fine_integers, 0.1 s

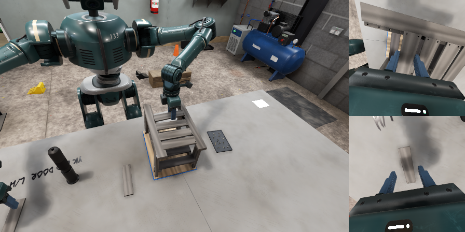R 531 -428 76, -1 0 -100, 15 99 0, 58. L 422 227 217, 1 10 -99, 99 -12 0, 38. Base. Camera 913 -41 735, -63 36 -69, 41 91 10
53100,-42773,7647,-2303,-31274,24,5841,42181,22748,21721,-23015,-20328,-1157,3796,0,0,0

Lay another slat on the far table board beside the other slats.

53103,-42794,7686,-2303,-31273,25,5841,42182,22399,21640,-23036,-20344,-1138,3640,-7,19,1
